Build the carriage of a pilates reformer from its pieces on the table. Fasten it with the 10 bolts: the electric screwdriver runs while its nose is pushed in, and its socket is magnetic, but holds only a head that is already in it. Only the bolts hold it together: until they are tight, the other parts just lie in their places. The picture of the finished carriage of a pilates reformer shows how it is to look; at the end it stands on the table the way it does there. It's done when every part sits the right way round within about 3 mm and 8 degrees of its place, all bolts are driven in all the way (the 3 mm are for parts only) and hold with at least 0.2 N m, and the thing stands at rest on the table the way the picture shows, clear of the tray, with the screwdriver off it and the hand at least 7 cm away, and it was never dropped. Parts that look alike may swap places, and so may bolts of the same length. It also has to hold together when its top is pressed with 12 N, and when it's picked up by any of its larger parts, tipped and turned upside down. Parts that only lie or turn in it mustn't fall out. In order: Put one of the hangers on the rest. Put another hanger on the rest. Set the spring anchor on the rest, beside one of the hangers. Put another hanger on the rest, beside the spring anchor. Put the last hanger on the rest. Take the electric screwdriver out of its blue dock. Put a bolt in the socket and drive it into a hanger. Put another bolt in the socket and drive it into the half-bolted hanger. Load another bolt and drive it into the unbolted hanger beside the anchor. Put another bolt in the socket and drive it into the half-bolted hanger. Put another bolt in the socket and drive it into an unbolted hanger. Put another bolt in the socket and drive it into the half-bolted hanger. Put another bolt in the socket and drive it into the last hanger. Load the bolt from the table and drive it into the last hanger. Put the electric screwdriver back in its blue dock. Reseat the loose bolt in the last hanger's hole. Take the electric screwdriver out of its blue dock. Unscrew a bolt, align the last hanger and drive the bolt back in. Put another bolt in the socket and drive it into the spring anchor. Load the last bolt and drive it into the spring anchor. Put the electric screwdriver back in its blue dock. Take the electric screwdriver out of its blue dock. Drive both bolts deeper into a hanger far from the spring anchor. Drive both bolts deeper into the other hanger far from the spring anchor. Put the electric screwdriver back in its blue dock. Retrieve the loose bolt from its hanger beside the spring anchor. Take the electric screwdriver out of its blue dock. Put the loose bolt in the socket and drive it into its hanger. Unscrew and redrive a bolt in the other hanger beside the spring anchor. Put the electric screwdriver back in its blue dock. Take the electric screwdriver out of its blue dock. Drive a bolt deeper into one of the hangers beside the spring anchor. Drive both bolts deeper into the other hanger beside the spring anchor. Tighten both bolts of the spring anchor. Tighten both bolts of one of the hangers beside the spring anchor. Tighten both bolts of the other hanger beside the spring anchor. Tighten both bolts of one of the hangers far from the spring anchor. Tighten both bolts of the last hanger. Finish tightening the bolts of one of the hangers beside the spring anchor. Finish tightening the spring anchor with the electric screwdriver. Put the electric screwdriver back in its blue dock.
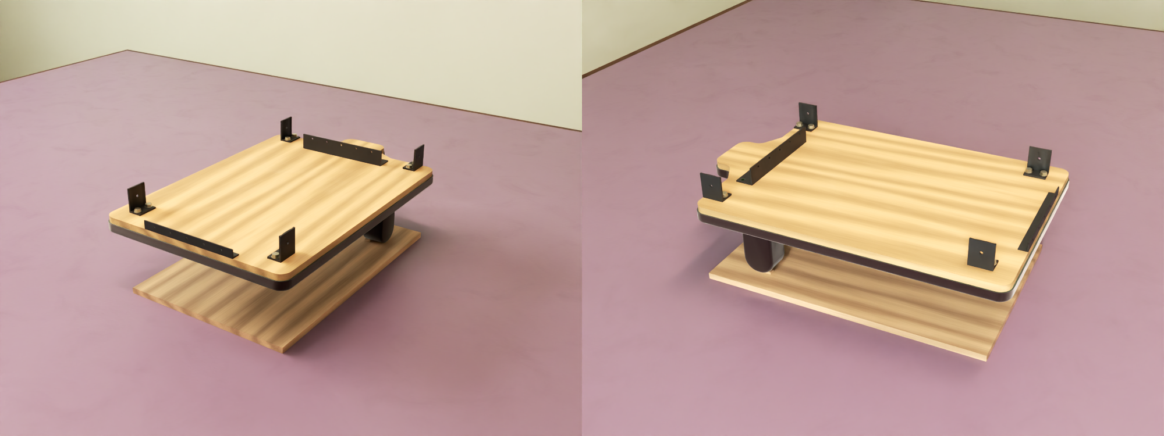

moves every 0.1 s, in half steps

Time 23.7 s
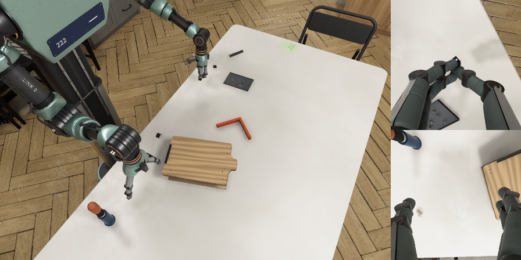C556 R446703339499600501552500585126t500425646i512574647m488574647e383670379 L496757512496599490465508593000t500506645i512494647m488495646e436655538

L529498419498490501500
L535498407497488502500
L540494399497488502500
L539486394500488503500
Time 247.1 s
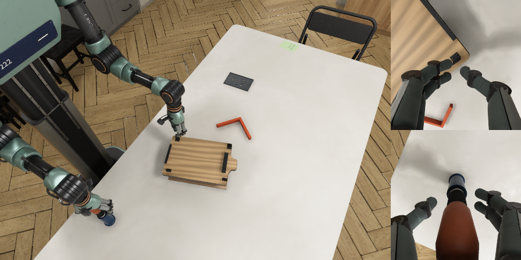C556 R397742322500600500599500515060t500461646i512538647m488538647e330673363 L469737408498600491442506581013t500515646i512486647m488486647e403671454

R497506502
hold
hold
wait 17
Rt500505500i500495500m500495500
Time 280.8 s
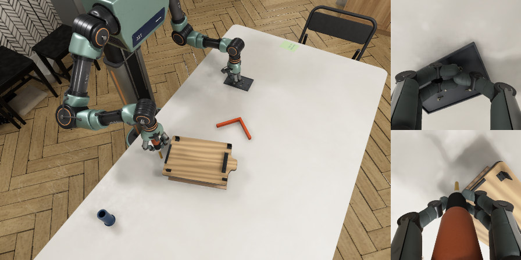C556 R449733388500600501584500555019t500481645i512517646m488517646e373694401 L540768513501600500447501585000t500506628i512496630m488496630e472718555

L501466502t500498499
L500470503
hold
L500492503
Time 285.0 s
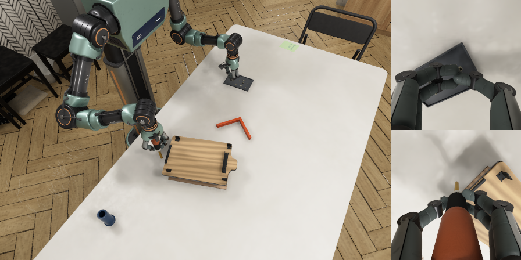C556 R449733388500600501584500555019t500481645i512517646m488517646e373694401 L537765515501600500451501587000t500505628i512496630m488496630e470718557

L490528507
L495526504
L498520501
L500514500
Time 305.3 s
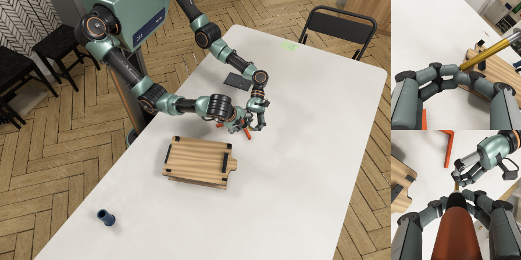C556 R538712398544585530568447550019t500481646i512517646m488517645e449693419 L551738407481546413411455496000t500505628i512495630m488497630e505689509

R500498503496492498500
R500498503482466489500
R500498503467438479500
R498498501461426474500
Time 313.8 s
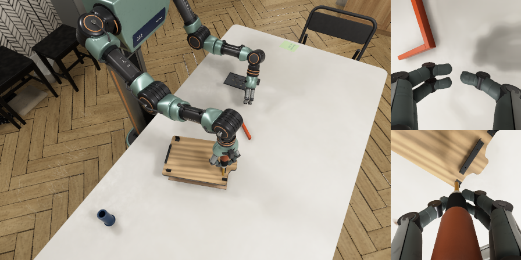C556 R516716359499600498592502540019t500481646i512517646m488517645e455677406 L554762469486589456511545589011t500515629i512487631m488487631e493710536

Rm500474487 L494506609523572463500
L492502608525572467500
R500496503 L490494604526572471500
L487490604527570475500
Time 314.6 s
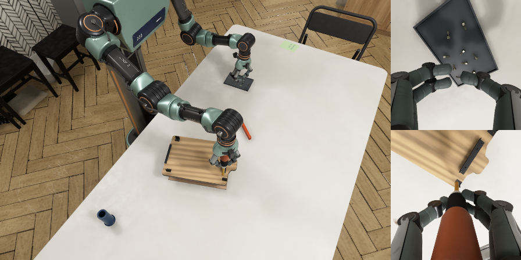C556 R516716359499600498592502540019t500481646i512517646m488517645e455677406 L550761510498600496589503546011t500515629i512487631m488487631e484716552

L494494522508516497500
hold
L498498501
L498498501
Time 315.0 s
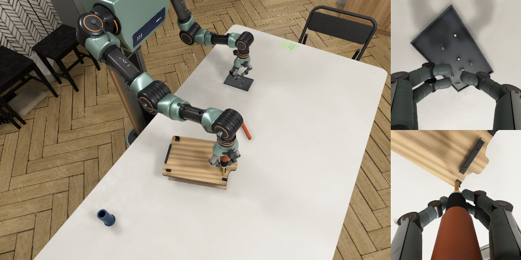C556 R516716359499600498592502540019t500481646i512517646m488517645e455677406 L550760513500600500592500539011t500515629i512487631m488487631e483716553

hold
hold
hold
hold
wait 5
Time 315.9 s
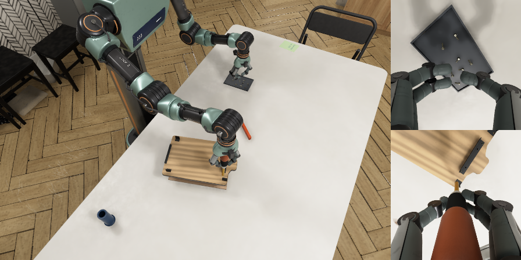C556 R516716359499600498592502540019t500481646i512517646m488517645e455677406 L550760513499600500592501539011t500515629i512487631m488487631e483716553

hold
hold
hold
hold
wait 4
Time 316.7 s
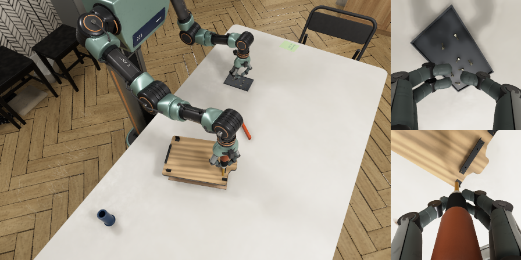C556 R516716359499600498592502540019t500481646i512517646m488517645e455677406 L550760513499600500592501539011t500515629i512487631m488487631e483716553

hold
hold
hold
hold
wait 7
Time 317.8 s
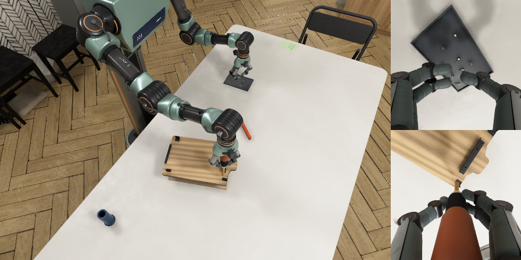C556 R516716359499600498592502540019t500481646i512517646m488517645e455677406 L550760513499600500592501539011t500515629i512487631m488487631e483716553

hold
hold
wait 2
R498500501
R498506501
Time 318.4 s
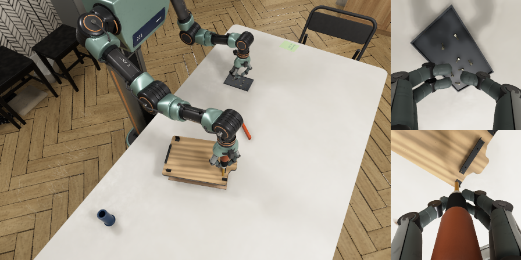C556 R516717359499600498592502540019t500481646i512517646m488517645e455677406 L550760513499600500592501539011t500515629i512487631m488487631e483716553

R498512501
R498516501
R498514501
R500508503
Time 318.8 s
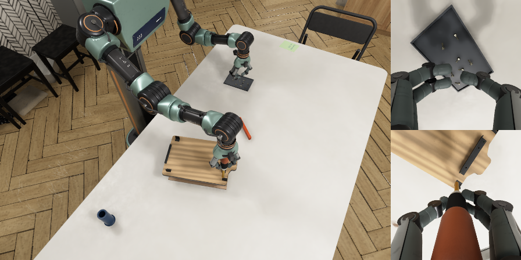C556 R517720358499600498592502540019t500481646i512517646m488517645e455677407 L550760513499600500592501539011t500515629i512487631m488487631e483716553

R500502503
hold
R497496502
hold
hold
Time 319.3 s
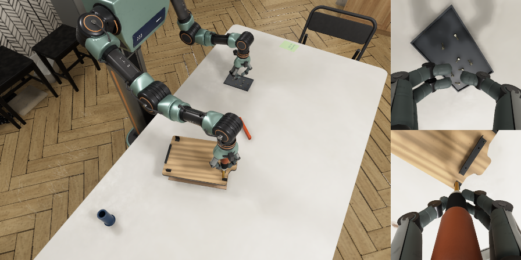C556 R517721359499600498592502540019t500481646i512517646m488517645e455678407 L550760513499600500592501539011t500515629i512487631m488487631e483716553

hold
hold
hold
hold
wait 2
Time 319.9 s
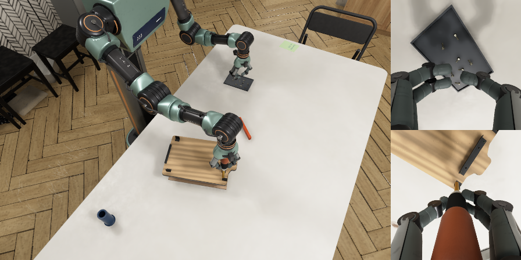C556 R517721359499600498592502540019t500481646i512517646m488517645e455678407 L550760513499600500592501539011t500515629i512487631m488487631e483716553

hold
hold
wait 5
Ri500475488
hold
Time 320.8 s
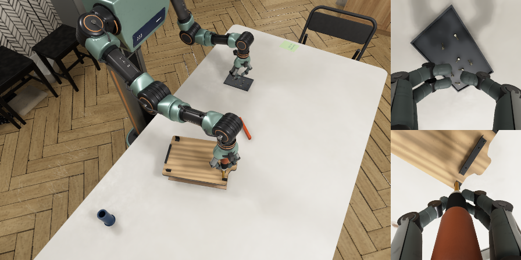C556 R517721359499600498592502540019t500481646i512517646m488517645e455678407 L550760513499600500592501539011t500515629i512487631m488487631e483716553

hold
hold
hold
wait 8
R497498500
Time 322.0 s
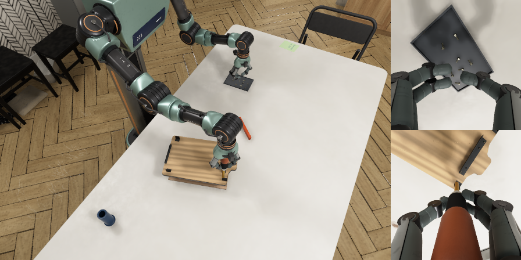C556 R517721359499600498592502540019t500481646i512517646m488517645e455678407 L550760513499600500592501539011t500515629i512487631m488487631e483716553

R497500500
R497502500
R498502501
hold
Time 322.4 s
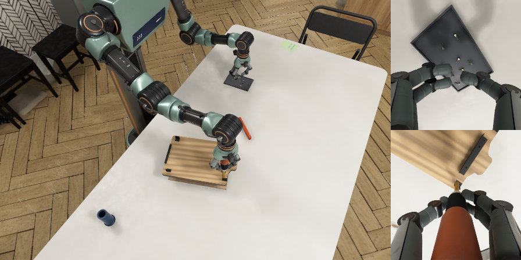C556 R517722358499600498592502540019t500481646i512517646m488517645e454677407 L550760513499600500592501539011t500515629i512487631m488487631e483716553

hold
R498496504
hold
R497498502
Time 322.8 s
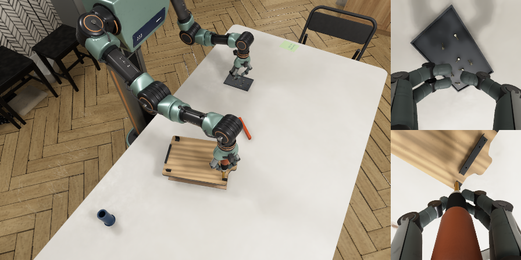C556 R517722358499600498592502540019t500481646i512517646m488517645e454678407 L550760513499600500592501539011t500515629i512487631m488487631e483716553

hold
hold
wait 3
R498498501
hold
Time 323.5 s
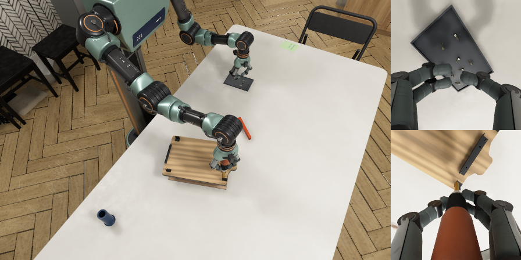C556 R517723358499600498592502540019t500481646i512517646m488517645e454678407 L550760513499600500592501539011t500515629i512487631m488487631e483716553

hold
hold
hold
hold
R497496502
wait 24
Rm500474488
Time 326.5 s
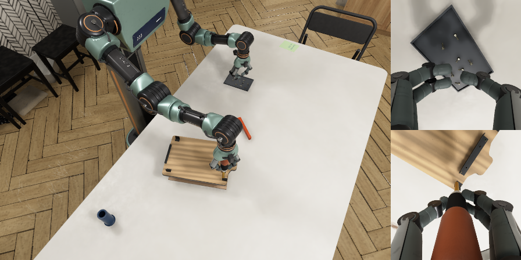C556 R517723358499600498592502540019t500481646i512517646m488517645e454678407 L550760513499600500592501539011t500515629i512487631m488487631e483716553

R497496500
R496496498
hold
R496496501
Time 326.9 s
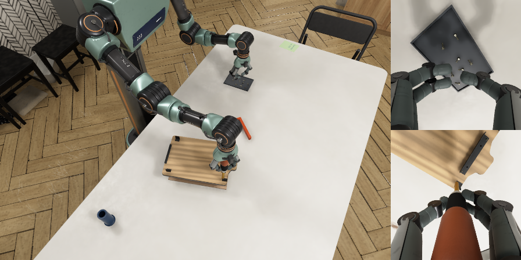C556 R517723357499600498592502540019t500481646i512517646m488517646e454677407 L550760513499600500592501539011t500515629i512487631m488487631e483716553

hold
hold
R497496502
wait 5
R500496503
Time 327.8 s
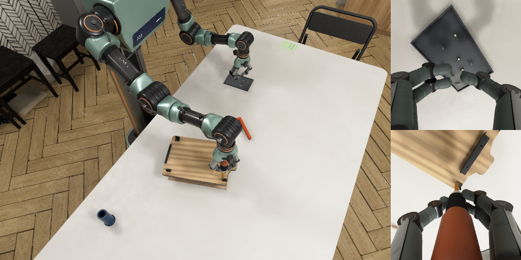C556 R516723357499600498592502540019t500481646i512517646m488517646e454678407 L550760513499600500592501539011t500515629i512487631m488487631e483716553

R500498503
hold
hold
hold
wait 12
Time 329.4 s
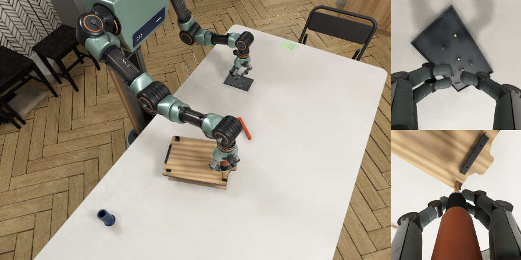C556 R517723358499600498592502540019t500481646i512517646m488517646e454677407 L550760513500600500592501539011t500515629i512487631m488487631e483716553

hold
hold
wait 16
R498496504
R498496507
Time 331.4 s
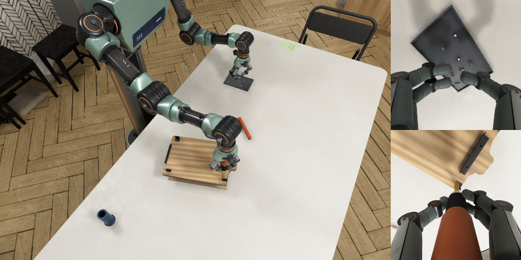C556 R517723358499600498592502540019t500481646i512517646m488517646e454678407 L550760513499600500592501539011t500515629i512487631m488487631e483716553

R499496508
hold
R498496507
hold
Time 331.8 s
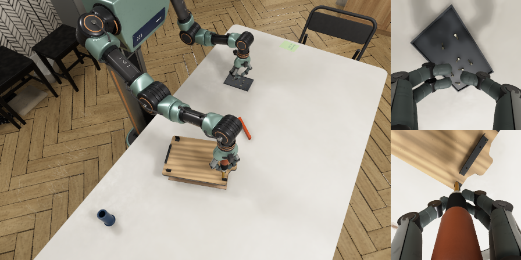C556 R517723358499600498592502540019t500481646i512517646m488517646e454678407 L550760513500600500592501539011t500515629i512487631m488487631e483716553

R499498506
hold
R498498501
R497498500
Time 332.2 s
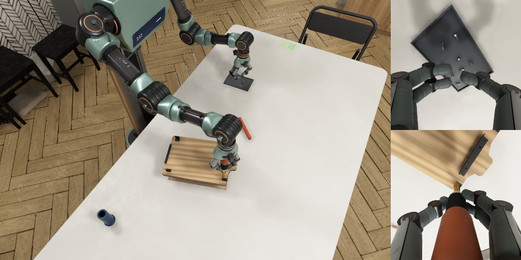C556 R517723359499600497592502540019t500481646i512517646m488517646e454678407 L550760513500600500592501539011t500515629i512487631m488487631e483716553

R498498497
hold
hold
hold
hold
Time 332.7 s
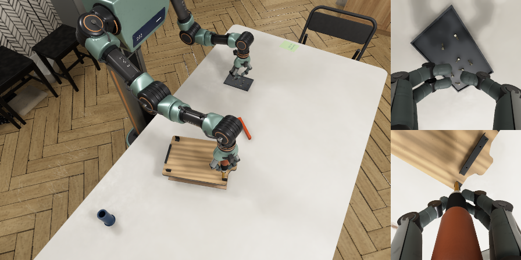C556 R517723358499600498592502540019t500481646i512517646m488517646e454678407 L550760513500600500592501539011t500515629i512487631m488487631e483716553

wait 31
R498500501
R498506501
R496510501
R496512501
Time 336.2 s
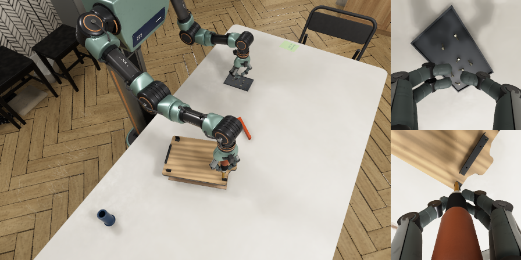C556 R517724358499600498592502540019t500481646i512517646m488517646e454678407 L550760513500600500592501539011t500515629i512487631m488487631e483716553

R496512501
hold
hold
hold
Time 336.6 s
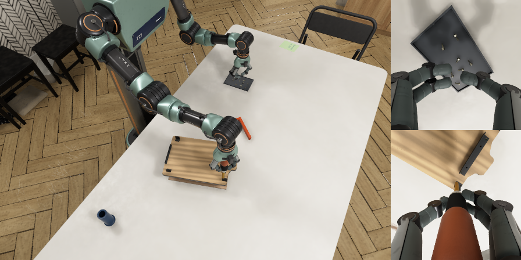C556 R517724358499600498592502540019t500482646i512517646m488517646e454678407 L550760513500600500592501539011t500515629i512487631m488487631e483716553

R497510500
hold
hold
R496508501
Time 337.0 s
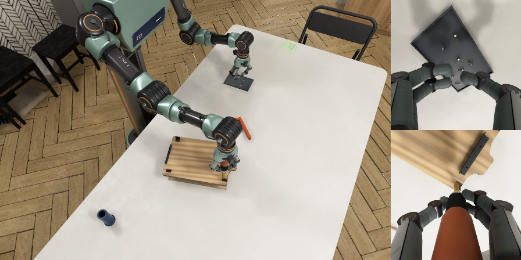C556 R517725358499600498592502540019t500482646i512517646m488517646e454678407 L550760513500600500592501539011t500515629i512487631m488487631e483716553

R496504501i500476489
R496498501
R496492501
R497490500
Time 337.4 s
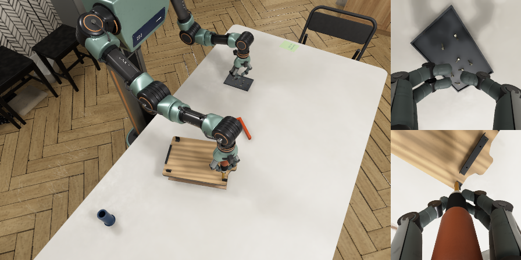C556 R517724358499600498592502540019t500482646i512517646m488517646e454678407 L550760513499600500592501539011t500515629i512487631m488487631e483716553

hold
hold
hold
hold
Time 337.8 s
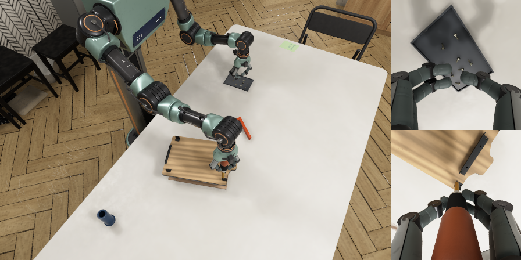C556 R517724358499600498592502540019t500482646i512517646m488518646e454678407 L550760513499600500592501539011t500515629i512487631m488487631e483716553

R498498501
R498504501
R497508502
R497512502
